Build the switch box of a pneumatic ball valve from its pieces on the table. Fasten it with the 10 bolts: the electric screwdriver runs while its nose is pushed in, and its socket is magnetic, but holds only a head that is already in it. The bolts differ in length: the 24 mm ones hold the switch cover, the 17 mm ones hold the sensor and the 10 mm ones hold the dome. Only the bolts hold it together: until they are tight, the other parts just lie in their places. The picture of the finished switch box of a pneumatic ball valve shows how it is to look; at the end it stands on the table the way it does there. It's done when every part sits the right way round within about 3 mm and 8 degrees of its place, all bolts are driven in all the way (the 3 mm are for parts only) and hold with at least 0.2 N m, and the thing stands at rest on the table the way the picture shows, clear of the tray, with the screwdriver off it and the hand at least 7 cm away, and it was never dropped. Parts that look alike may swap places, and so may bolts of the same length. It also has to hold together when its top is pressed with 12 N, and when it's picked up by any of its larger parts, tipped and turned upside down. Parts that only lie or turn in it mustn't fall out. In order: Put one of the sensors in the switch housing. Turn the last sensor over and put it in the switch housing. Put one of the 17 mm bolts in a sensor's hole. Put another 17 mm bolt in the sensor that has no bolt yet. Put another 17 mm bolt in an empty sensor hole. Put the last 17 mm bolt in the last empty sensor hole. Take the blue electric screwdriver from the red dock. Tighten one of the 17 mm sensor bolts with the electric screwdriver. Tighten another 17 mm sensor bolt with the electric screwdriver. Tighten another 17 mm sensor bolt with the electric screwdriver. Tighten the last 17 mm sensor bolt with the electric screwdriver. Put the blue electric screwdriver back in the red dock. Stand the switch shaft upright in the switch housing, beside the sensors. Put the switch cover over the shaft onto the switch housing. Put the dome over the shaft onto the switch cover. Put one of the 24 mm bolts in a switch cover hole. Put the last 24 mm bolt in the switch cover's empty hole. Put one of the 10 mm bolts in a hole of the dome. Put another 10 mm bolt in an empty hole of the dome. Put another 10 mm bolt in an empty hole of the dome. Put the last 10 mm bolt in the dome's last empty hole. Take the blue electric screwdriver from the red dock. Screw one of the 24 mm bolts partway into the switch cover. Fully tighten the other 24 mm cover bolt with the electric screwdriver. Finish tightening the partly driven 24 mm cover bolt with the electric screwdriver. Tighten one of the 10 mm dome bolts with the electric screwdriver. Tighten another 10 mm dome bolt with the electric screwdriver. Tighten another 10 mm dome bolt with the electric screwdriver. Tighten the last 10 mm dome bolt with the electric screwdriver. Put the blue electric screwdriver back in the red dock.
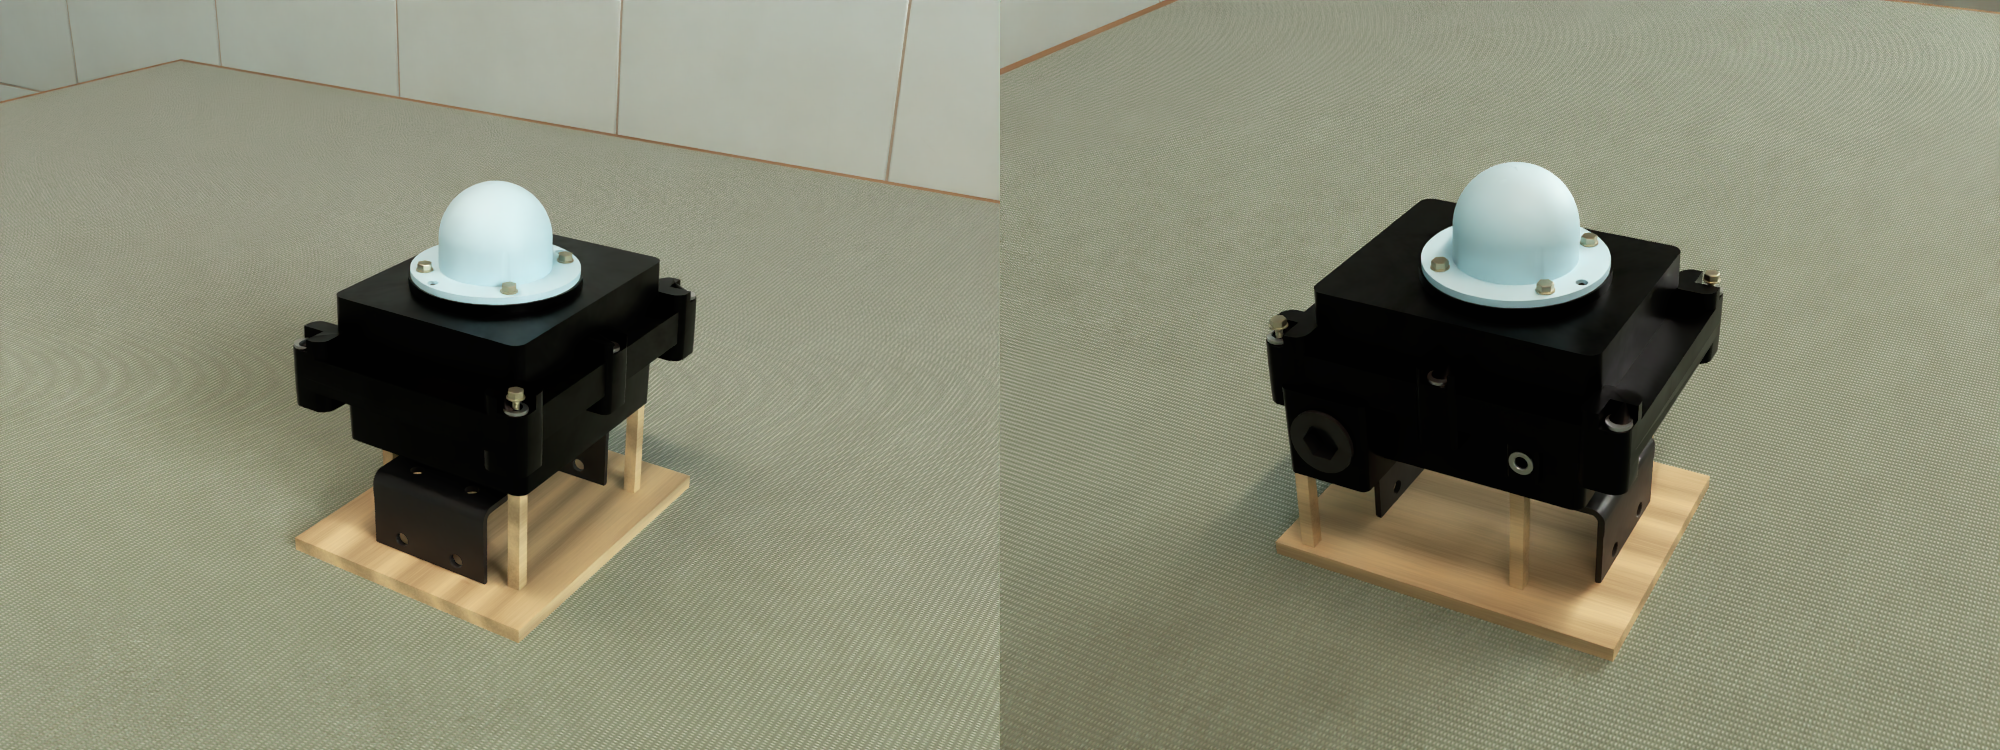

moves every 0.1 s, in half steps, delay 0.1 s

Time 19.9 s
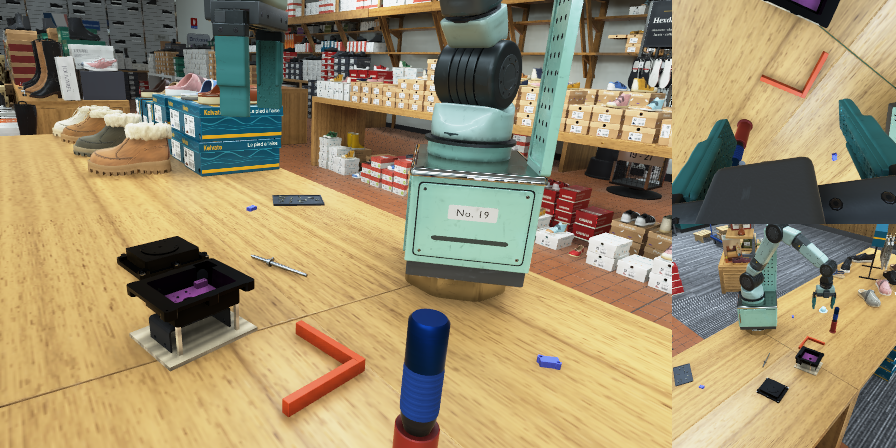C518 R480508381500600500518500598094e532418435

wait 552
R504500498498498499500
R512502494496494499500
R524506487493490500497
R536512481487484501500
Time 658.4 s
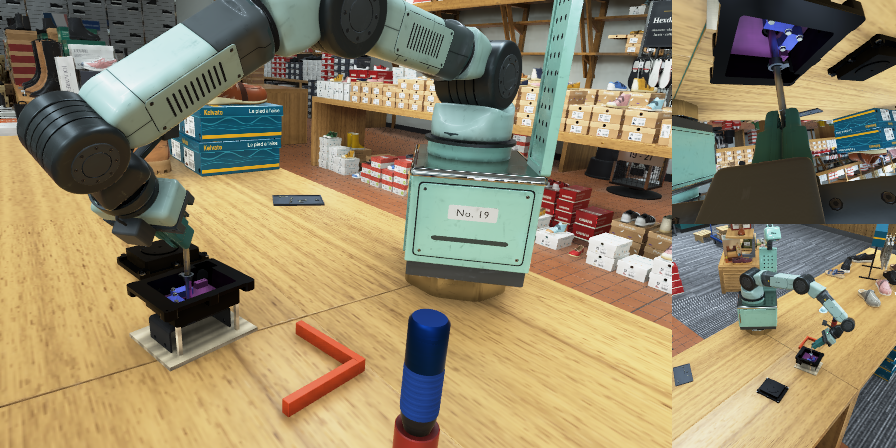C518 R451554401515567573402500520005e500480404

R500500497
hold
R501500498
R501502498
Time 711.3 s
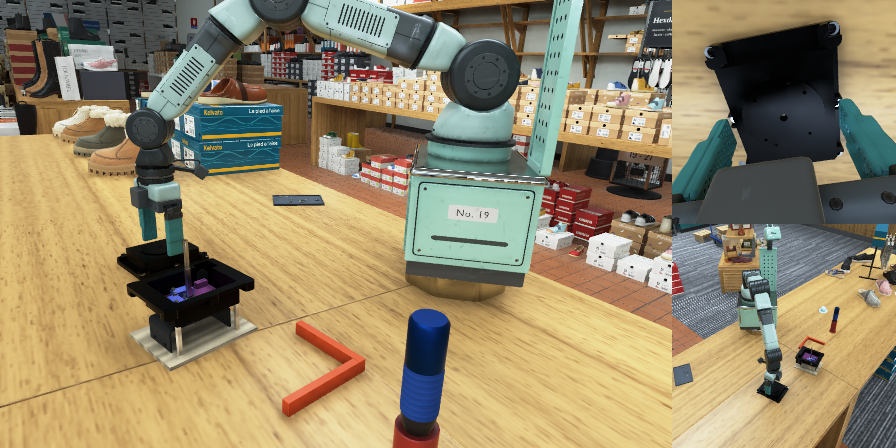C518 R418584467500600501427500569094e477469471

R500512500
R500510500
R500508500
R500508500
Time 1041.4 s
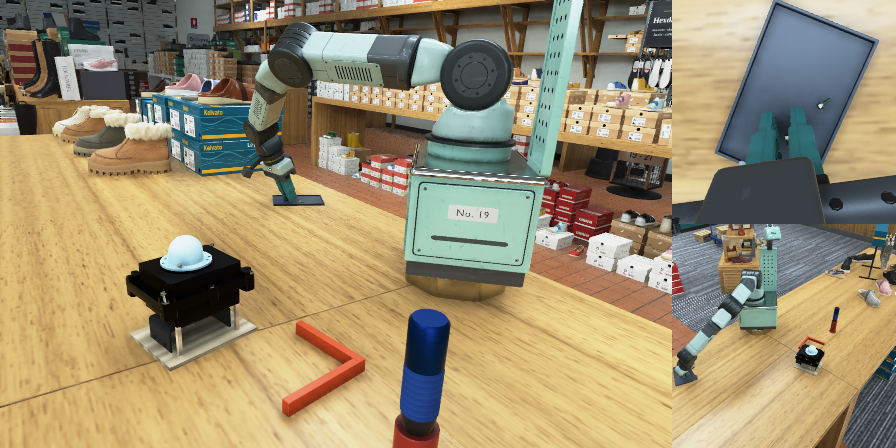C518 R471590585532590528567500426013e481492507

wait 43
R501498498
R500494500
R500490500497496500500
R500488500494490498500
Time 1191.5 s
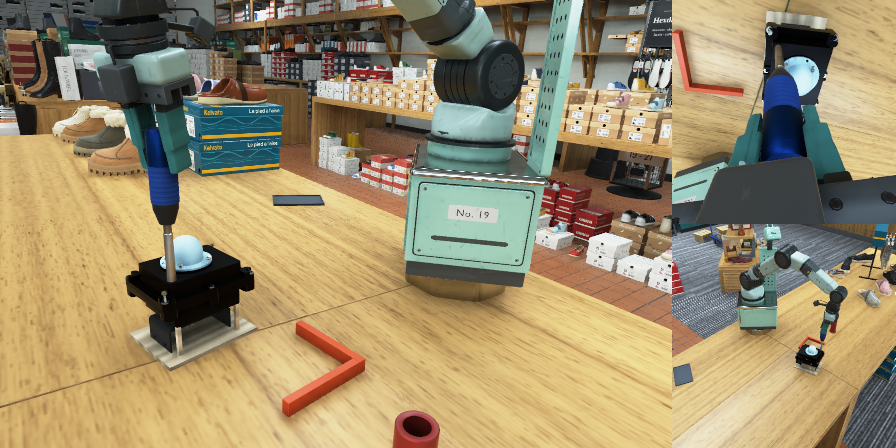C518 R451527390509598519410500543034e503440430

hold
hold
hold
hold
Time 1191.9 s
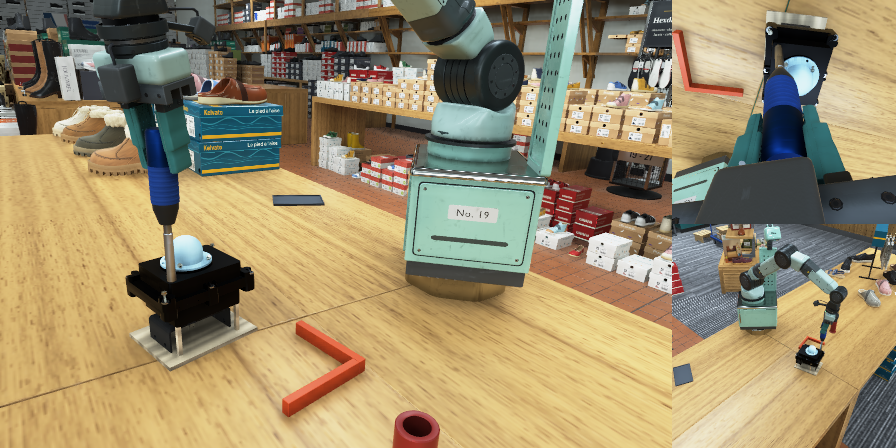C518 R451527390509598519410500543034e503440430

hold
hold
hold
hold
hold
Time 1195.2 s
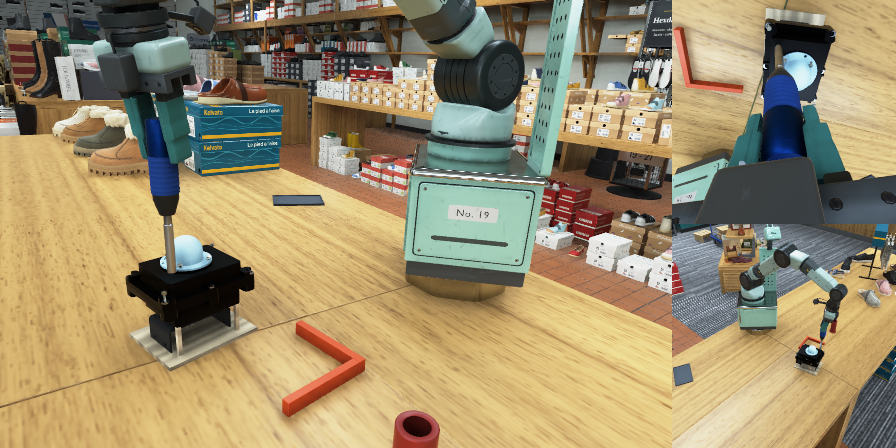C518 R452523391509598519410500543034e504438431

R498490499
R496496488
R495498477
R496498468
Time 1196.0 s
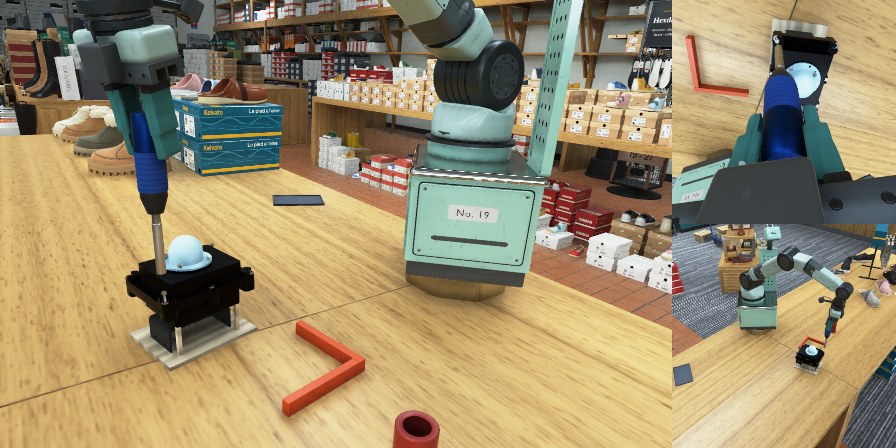C518 R450521384509598519409500542034e502443426

R499516492
R498514496
R500510497
R500506500
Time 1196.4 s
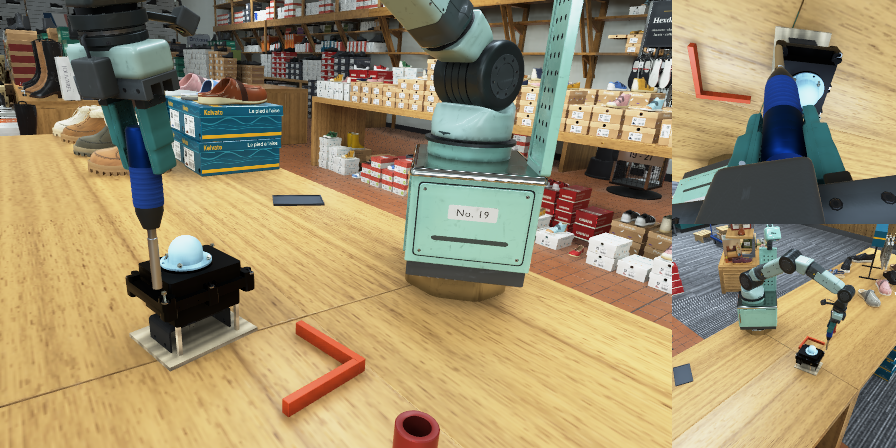C518 R450525381509598519409500542034e501446424

hold
hold
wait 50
R500500500
R500502503
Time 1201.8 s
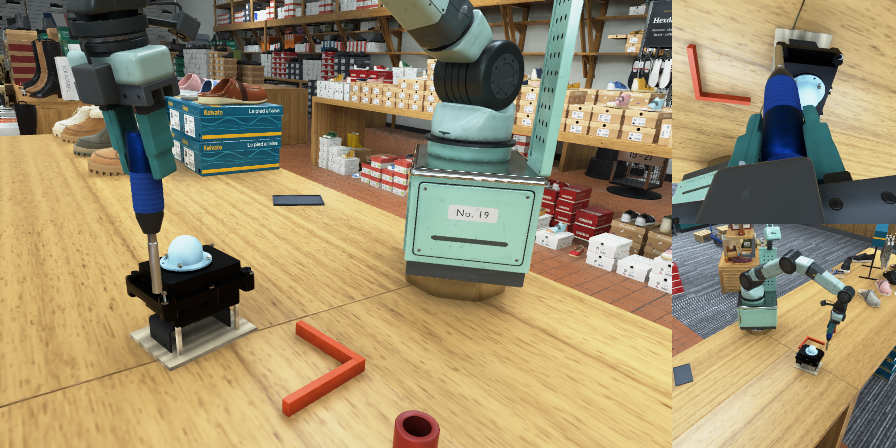C518 R450526381509598519409500542034e501446424

R501502506
R501502508
R503502510
R503500510
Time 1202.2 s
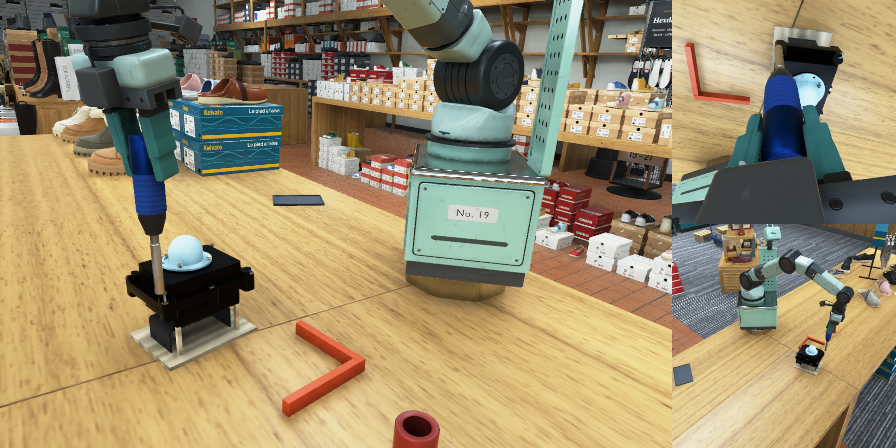C518 R450527382509598519409500542034e501446425

R503500507
R502502504
hold
R500502500
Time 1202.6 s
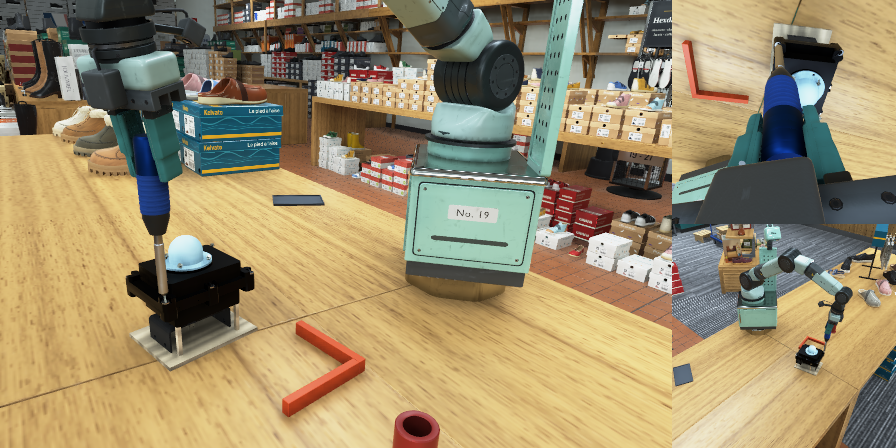C518 R451528384509598519409500542034e502445426

R500502500
hold
R502500501
hold
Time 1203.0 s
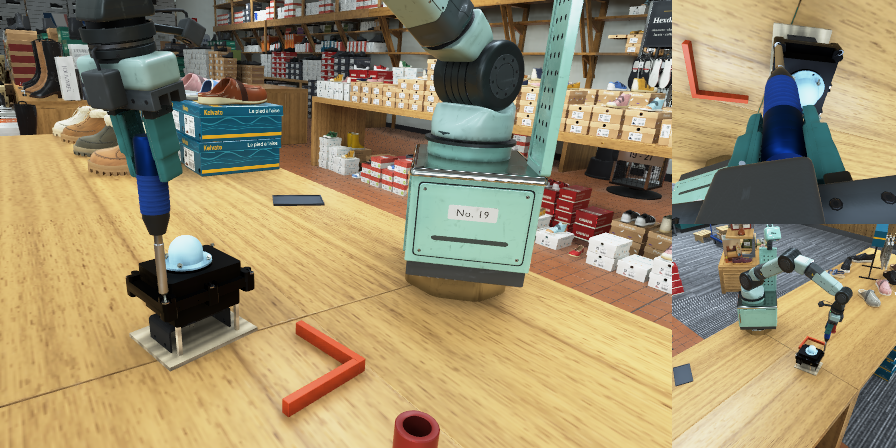C518 R451528384509598519409500542034e502445426

R500500500
hold
hold
hold
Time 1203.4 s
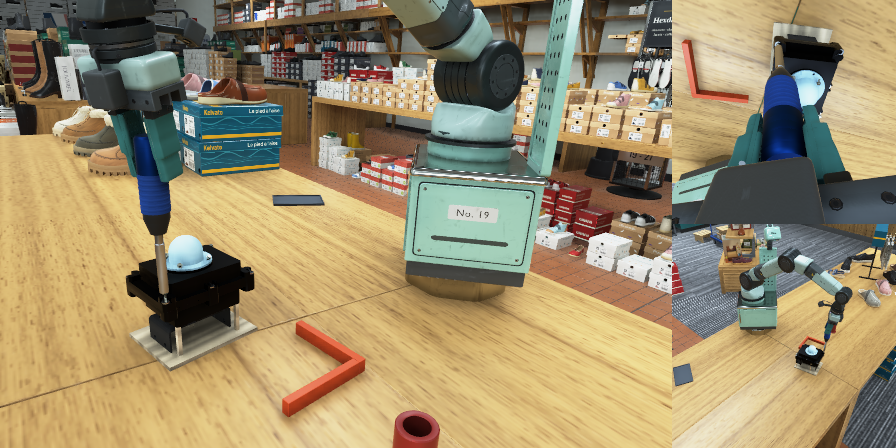C518 R451528384509598519409500542034e502445426

hold
hold
hold
hold
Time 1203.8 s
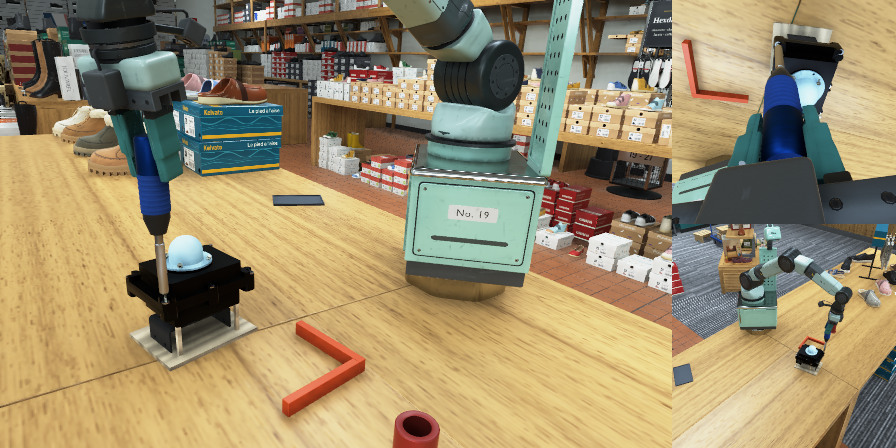C518 R451528384509598519409500542034e502445426

hold
R498502499
hold
R500500500
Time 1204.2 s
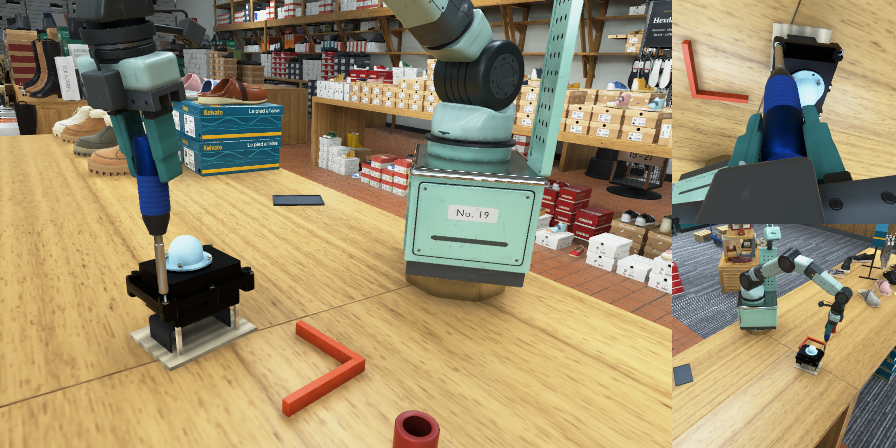C518 R450528384509598520409500542034e502445426

R500500500500500500500
hold
R501500498
hold
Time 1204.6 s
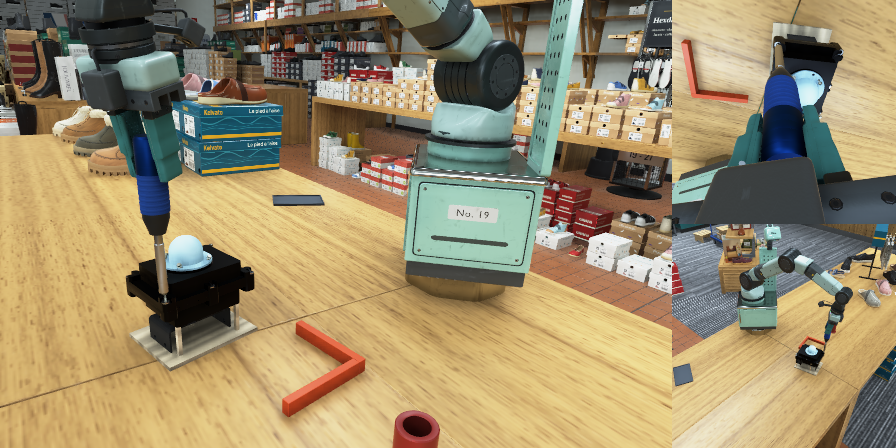C518 R451528384509598520409500542034e502445425

R502500501
hold
hold
R499500502
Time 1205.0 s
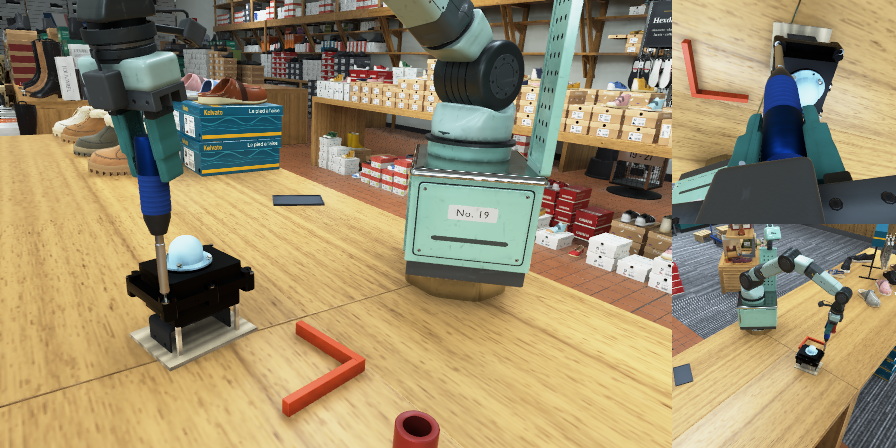C518 R451528384509598520409500542034e502445426

hold
R498500499
hold
hold
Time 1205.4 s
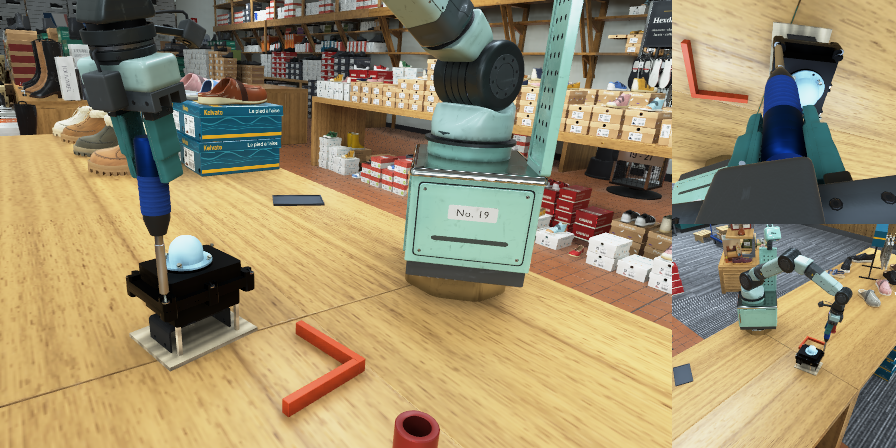C518 R451528384509598520409500542034e502445426

R500500500
hold
R501500498500502500500
R501500498500504500500
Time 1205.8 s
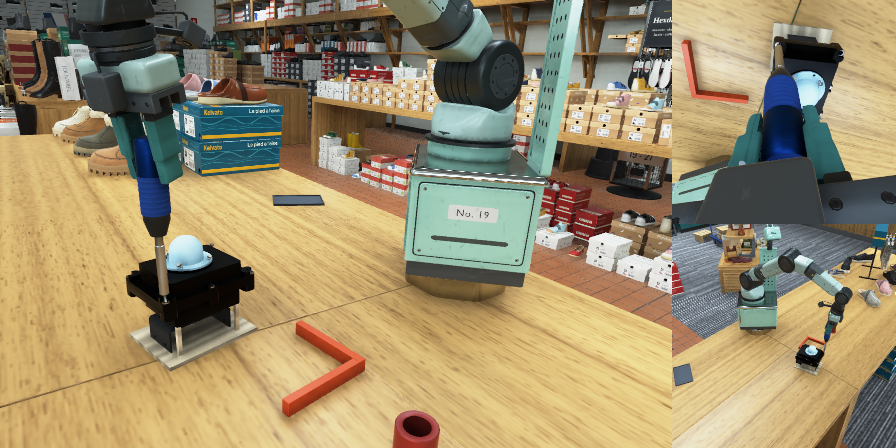C518 R451528384509598520409500542034e501445426

R501502498502510501500
R501502498502514501500
R501500498500516500500
R500500500500518500500
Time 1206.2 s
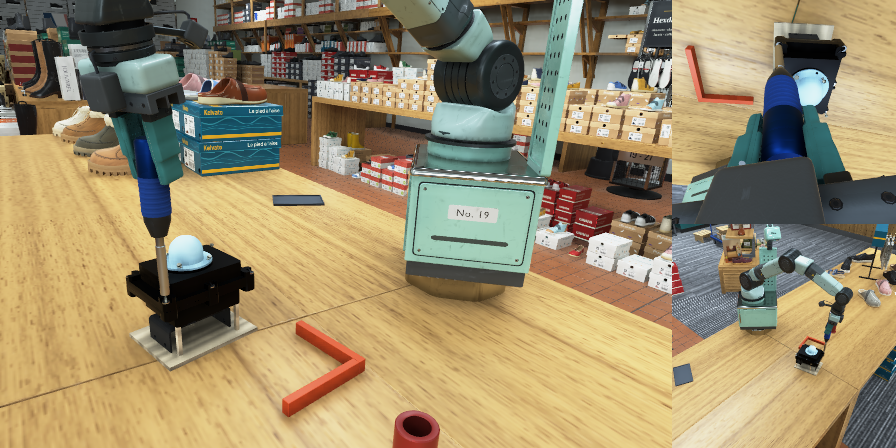C518 R451528383511597519413500549034e501445425

R503500500500518500500
R503500500500518500500
R503502500500518500500
R502500501500518500500
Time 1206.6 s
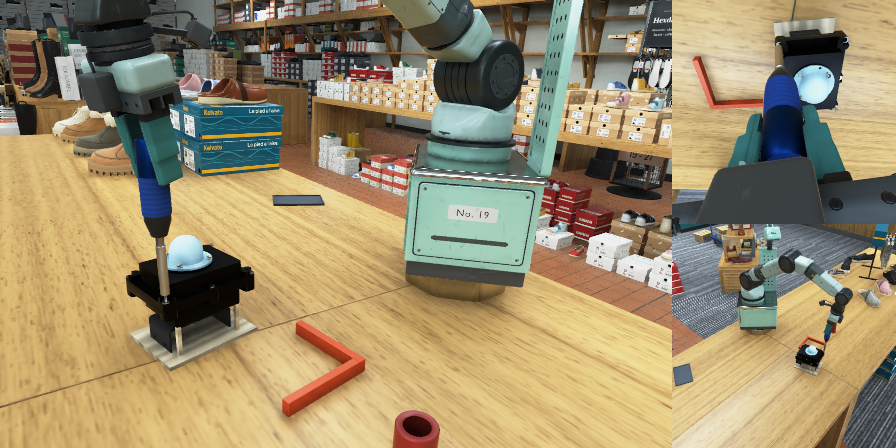C518 R451528383513598518419500559034e501446425

R502500501500520500500
R500500500500522500500
R500502500500522500500
R501500498500522500500
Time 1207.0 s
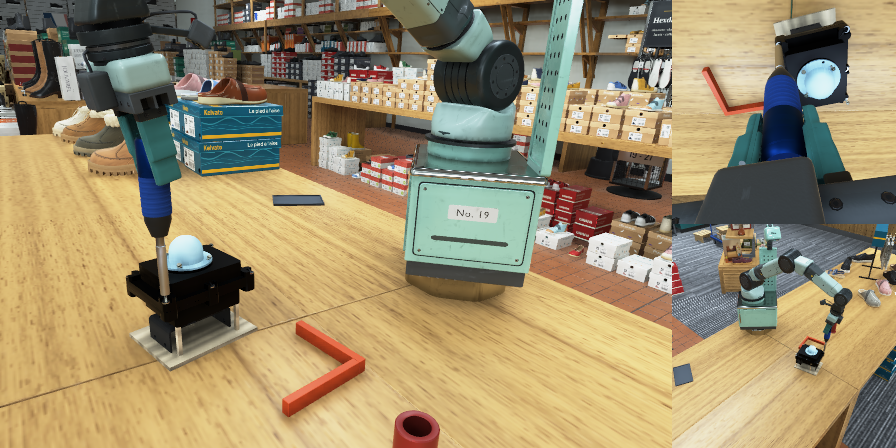C518 R452528383515598515429500570034e501446425

R501500498500524500500
R501500498500526500500
R501500498500524500500
R501500498500520500500
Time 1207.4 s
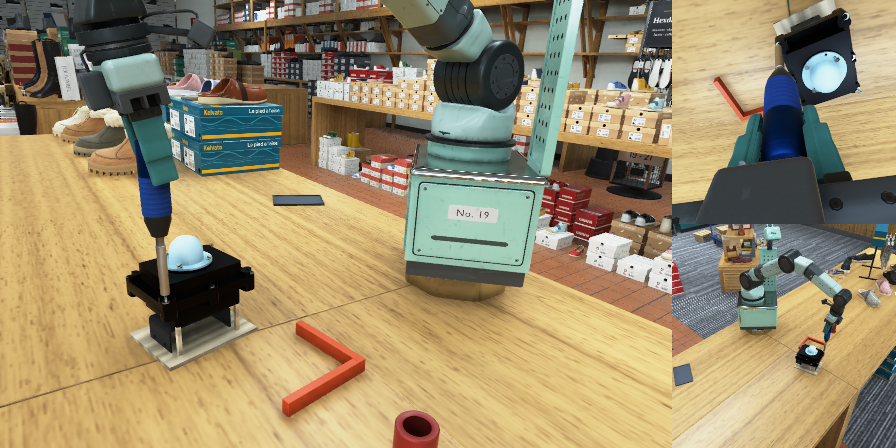C518 R452528383518598512444500583034e501446425

R501500498500512500500
hold
R500502500
hold
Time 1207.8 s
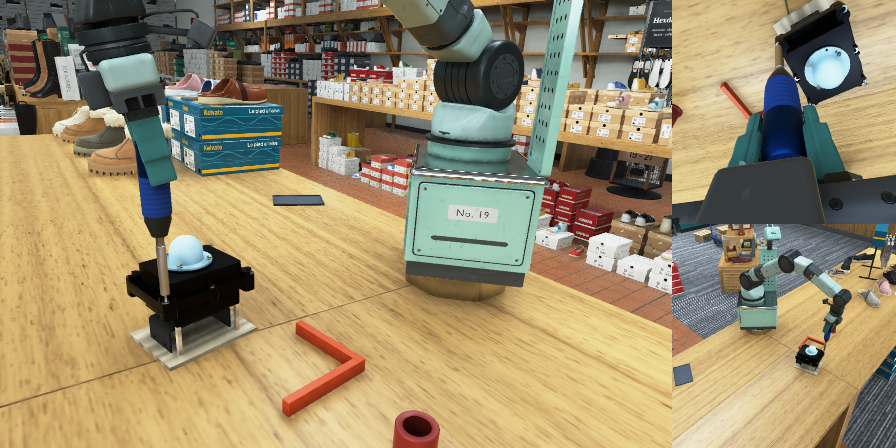C518 R452528383519598511451499587034e501445425

hold
hold
hold
hold
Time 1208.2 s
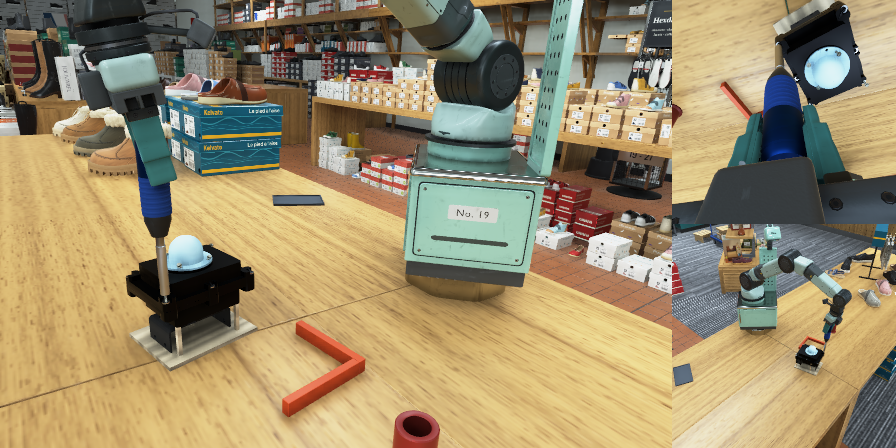C518 R452528383519598511451500587034e501446425

hold
hold
hold
hold
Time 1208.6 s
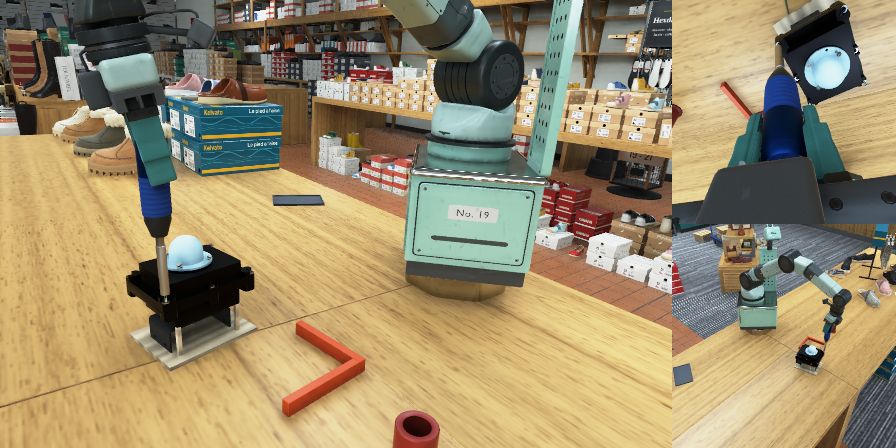C518 R452528383519598511451500587034e501446425

hold
hold
hold
hold
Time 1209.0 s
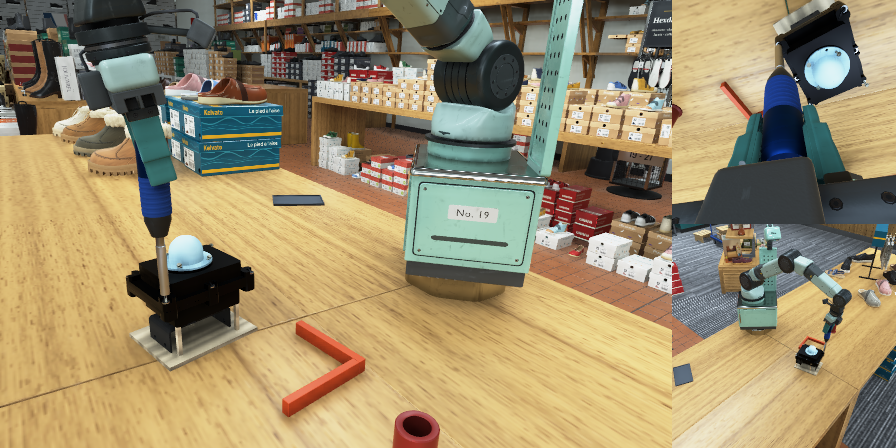C518 R452528383519598511451500587034e501446425

hold
hold
hold
hold
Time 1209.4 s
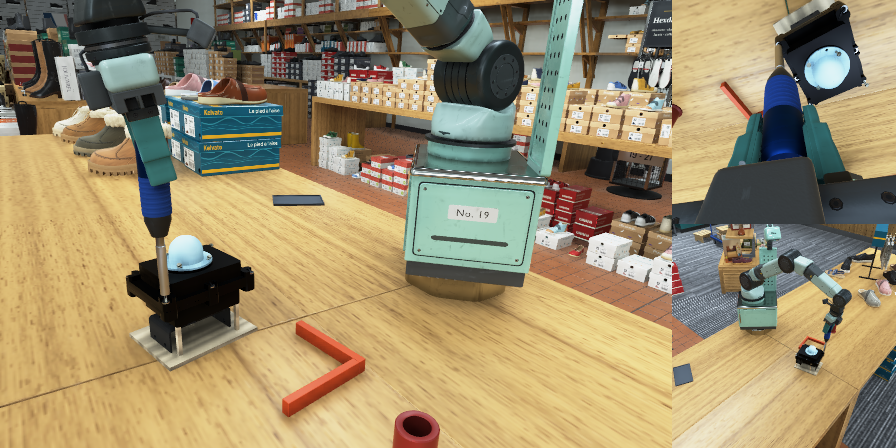C518 R452528383519598511451500587034e501446425

hold
hold
hold
hold
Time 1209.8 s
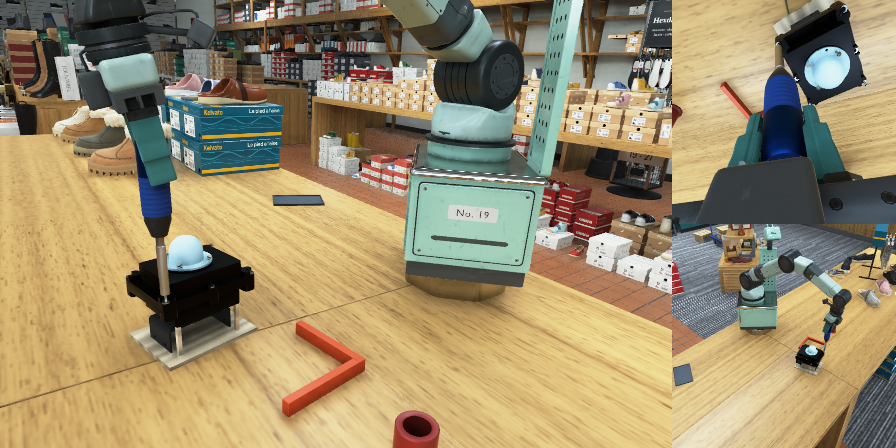C518 R452528383519598511451500587034e501446425

hold
hold
hold
hold
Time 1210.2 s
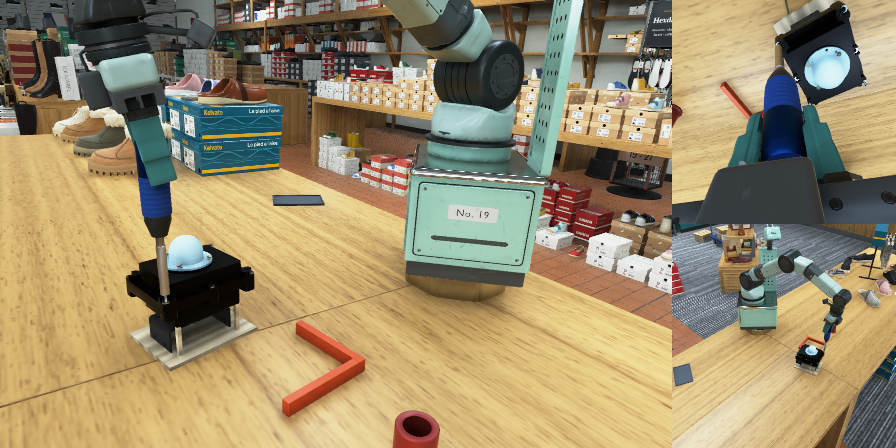C518 R452528383519598511451500587034e501446425

hold
hold
hold
hold
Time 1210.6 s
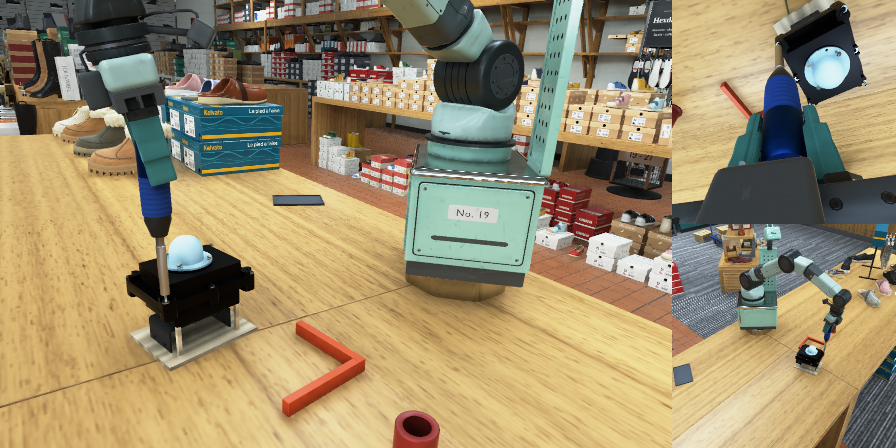C518 R452528383519598511451500587034e501446425

hold
hold
hold
hold
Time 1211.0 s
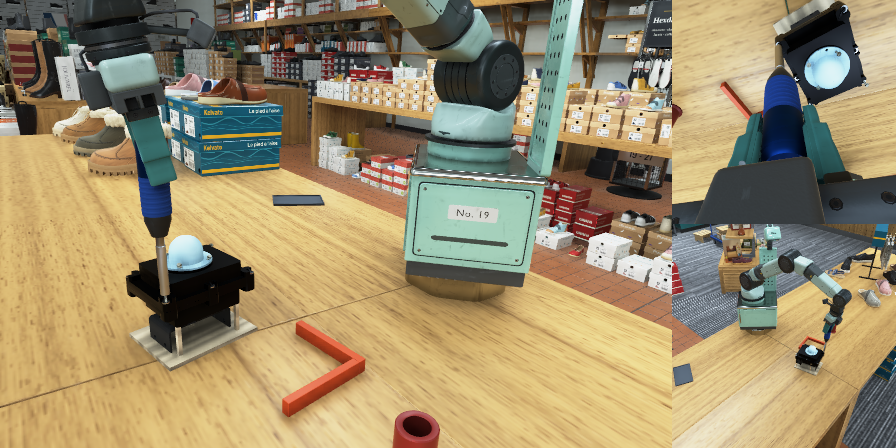C518 R452528383519598511451500587034e501446425

hold
hold
hold
hold
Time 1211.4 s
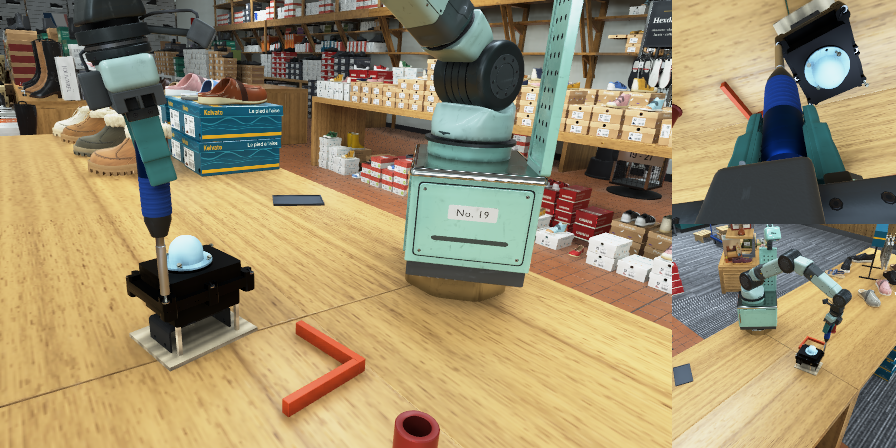C518 R452528383519598511451500587034e501446425

hold
hold
R500504500
hold
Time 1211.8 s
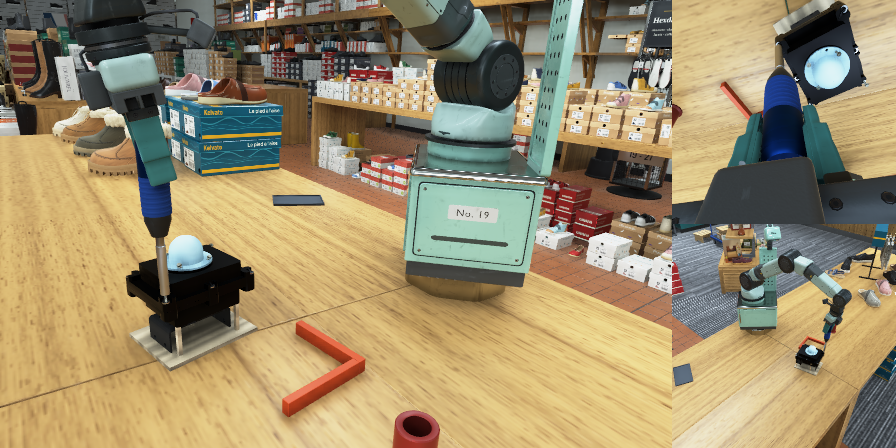C518 R452528383519598511451500587034e501446425

R500506500
hold
R500506500
hold
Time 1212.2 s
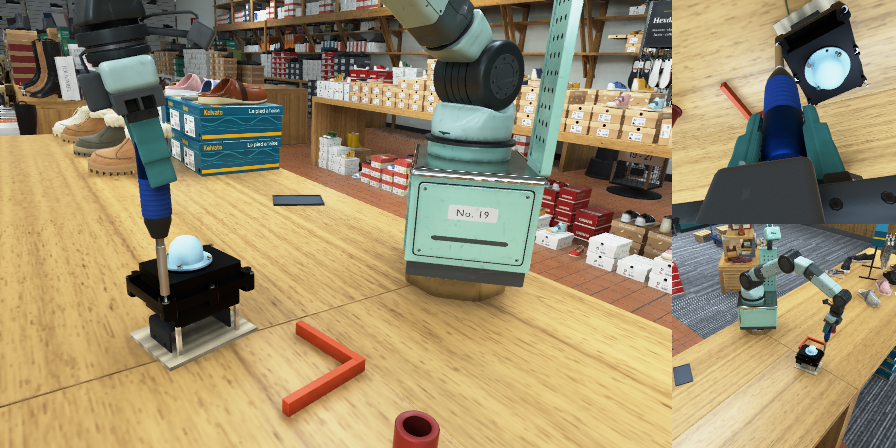C518 R452529383519598511451500587034e501446425

R500506500
hold
hold
R499506502
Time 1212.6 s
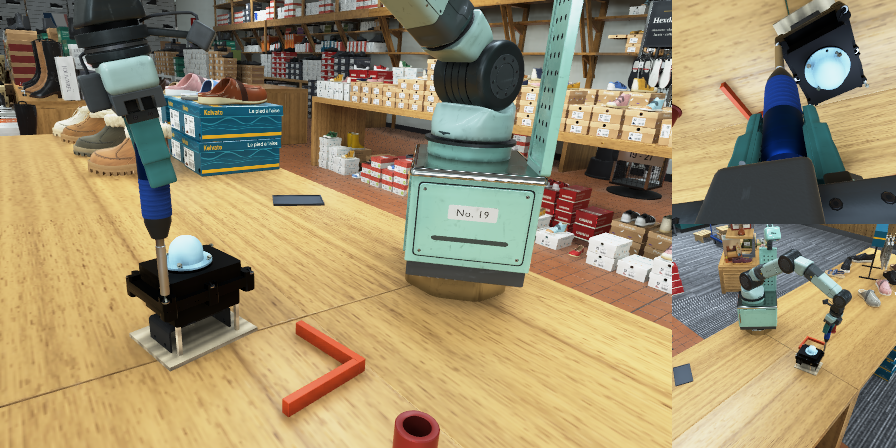C518 R452529383519598511451500587034e501446425

hold
hold
R500506500
hold
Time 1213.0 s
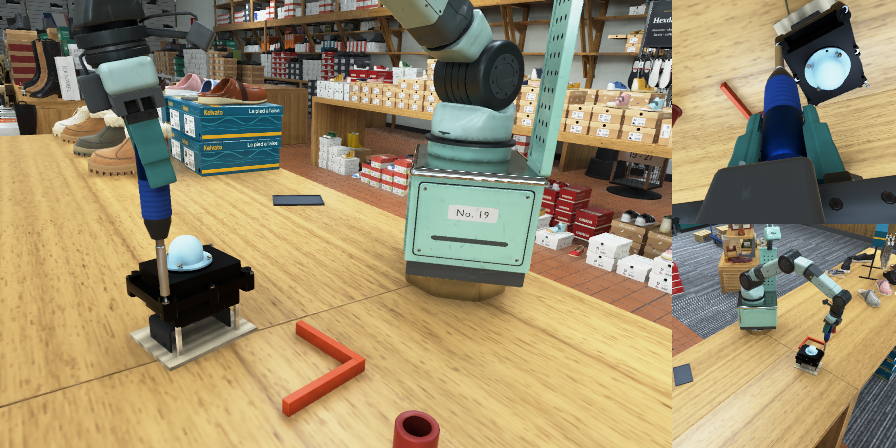C518 R452529383519598511451500587034e501446425

hold
hold
hold
hold
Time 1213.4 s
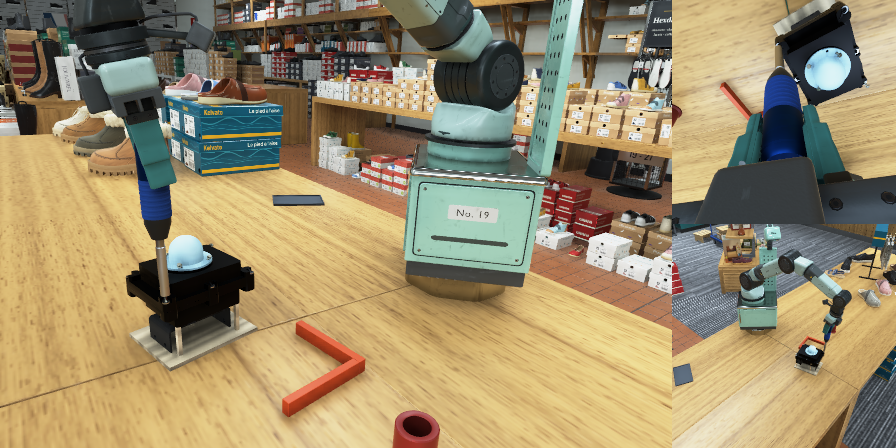C518 R452529383519598511451500587034e501446425

R500502500
R500498500
R500496500
hold
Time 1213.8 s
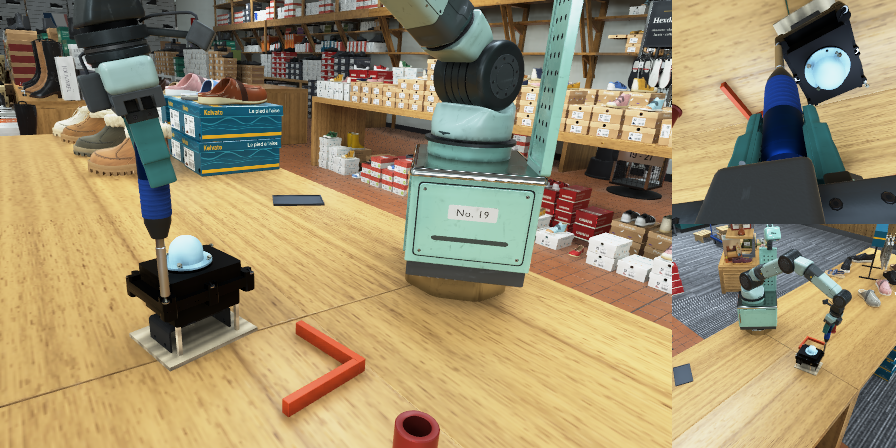C518 R452529383519598511451500587034e501446425

hold
hold
hold
hold
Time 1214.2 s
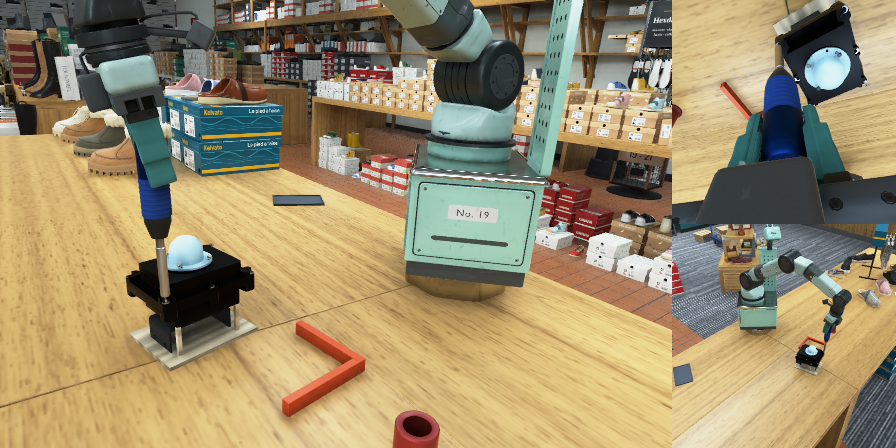C518 R452529383519598511451500587034e501446425

hold
hold
hold
hold
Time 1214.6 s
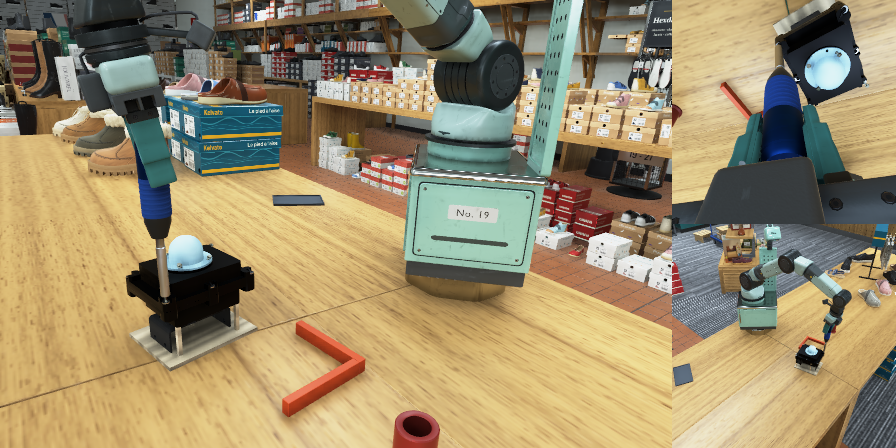C518 R452529383519598511451500587034e501446425

hold
hold
hold
hold
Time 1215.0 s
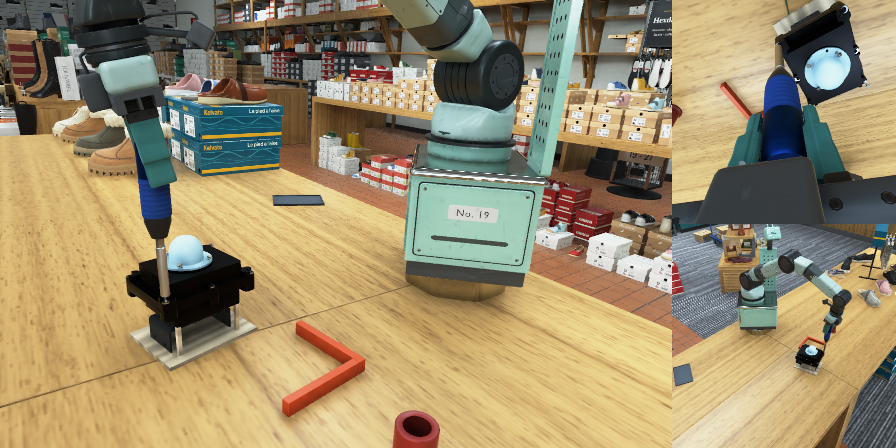C518 R452529383519598511451500587034e501446425

hold
hold
hold
hold
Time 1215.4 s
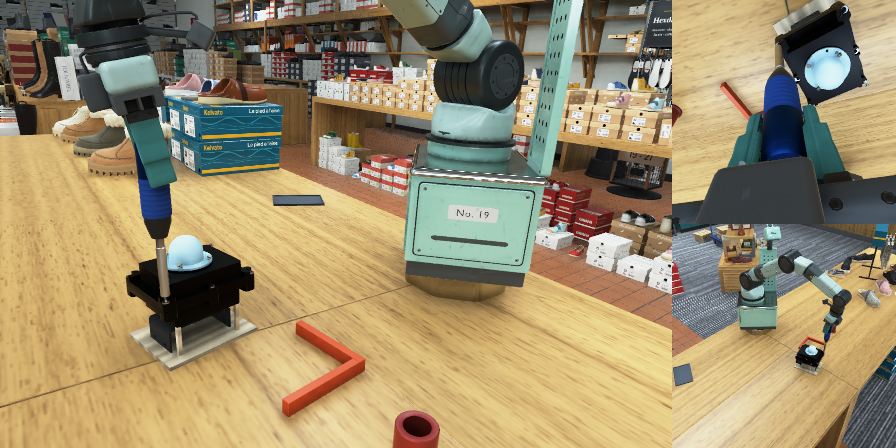C518 R452529383519598511451500587034e501446425

hold
hold
hold
hold
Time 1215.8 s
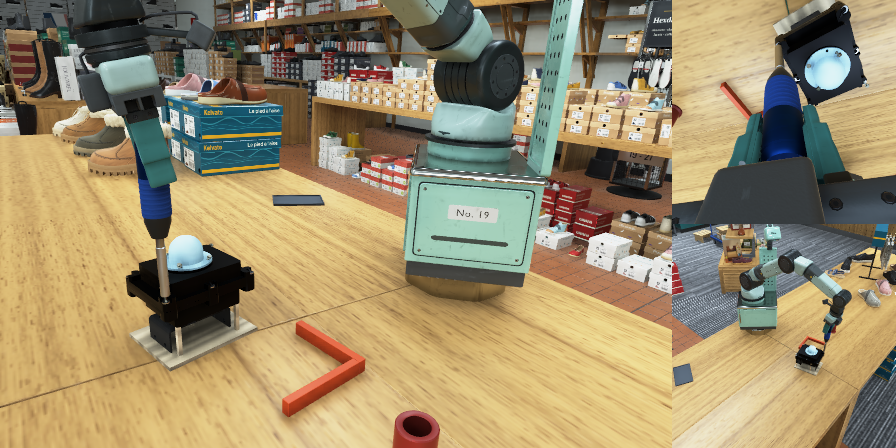C518 R452529383519598511451500587034e501446425

hold
hold
hold
hold
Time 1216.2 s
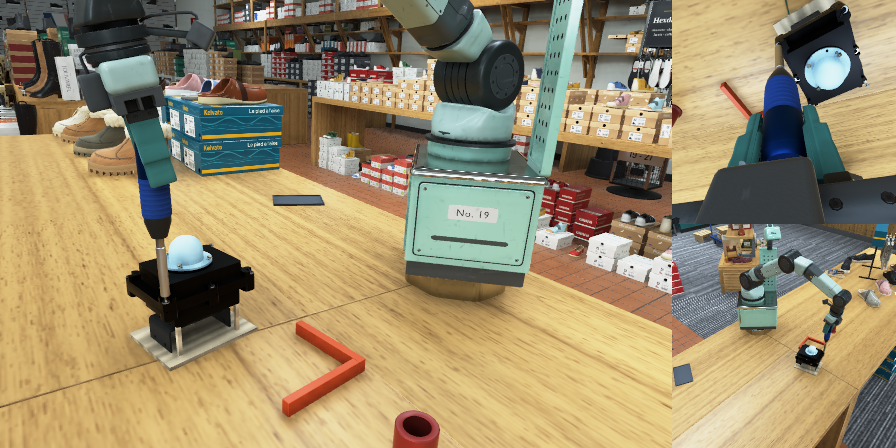C518 R452529383519598511451500587034e501446425

hold
hold
hold
hold
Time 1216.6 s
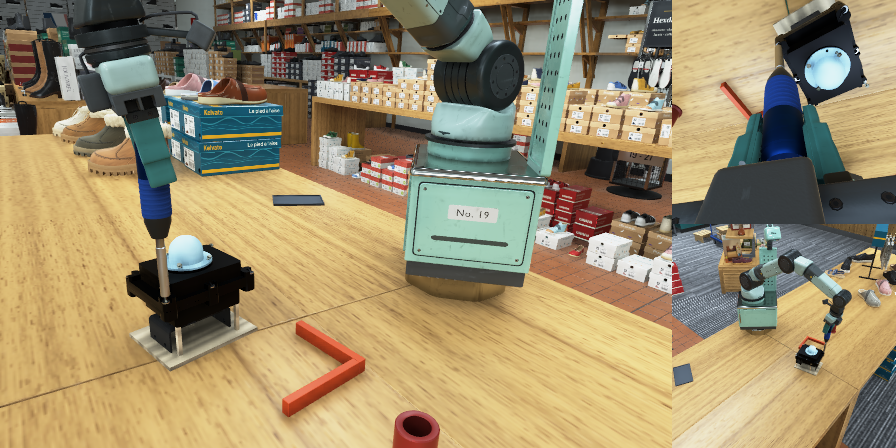C518 R452529383519598511451500587034e501446425

hold
hold
hold
hold
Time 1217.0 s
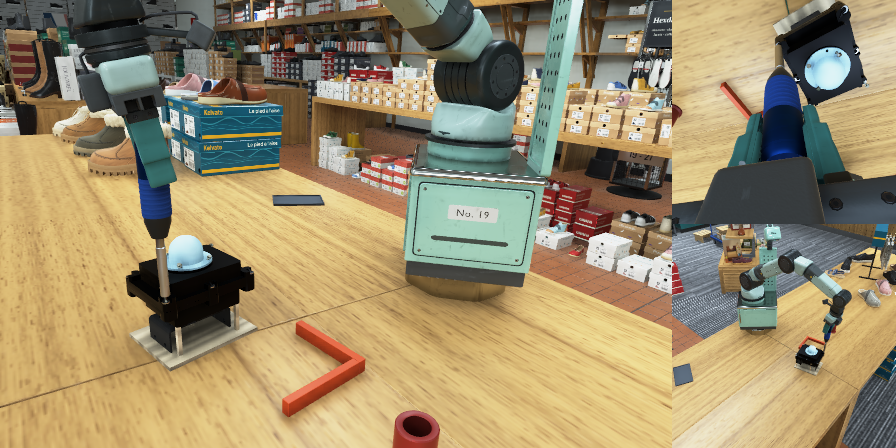C518 R452529383519598511451500587034e501446425

hold
hold
hold
hold
